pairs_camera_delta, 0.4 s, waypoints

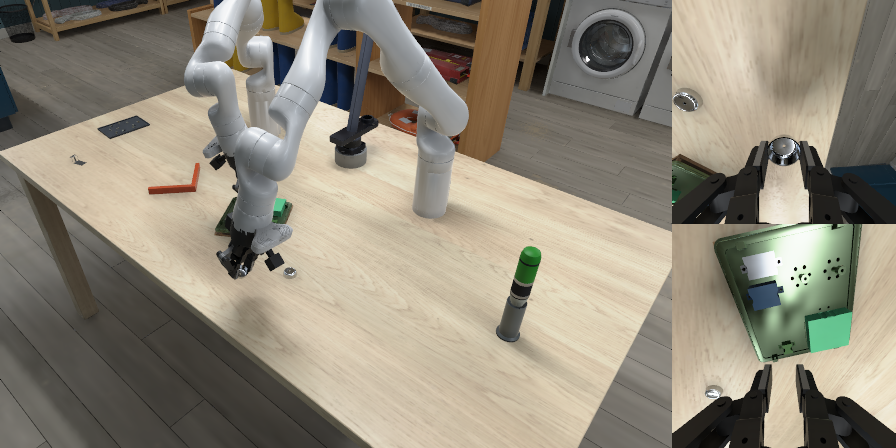R -190 -73 1282, 25 75 61, 35 -66 67, 24. L -199 88 1097, -26 67 69, -68 38 -62, 31. Camera 831, 0 -80 -61

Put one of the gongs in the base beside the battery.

R: position x=-44 y=-18 z=-25 rotation rx=+4.6 ry=+27.5 rz=-7.6 grip=+11 | L: position x=-17 y=-52 z=+14 rotation rx=+9.8 ry=-9.5 rz=+16.9 grip=-31
